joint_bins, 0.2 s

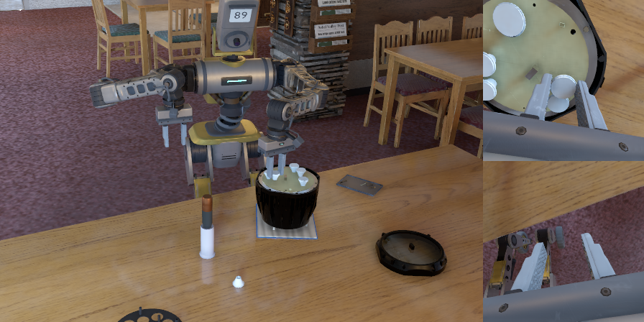R joints 90 64 -70 118 99 -108 50, 370 -270 243, 0 0 -100, 9 -100 0, 46. L joints 91 3 -81 51 86 -97 64, 555 19 193, 0 0 -100, 28 -96 0, 31. Torso joints 360. Base. Camera 2046 -490 991, -87 23 -44, 25 97 2

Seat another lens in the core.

128 128 128 128 128 128 128 106 124 128 127 127 126 132 127 48 128 128 128 128
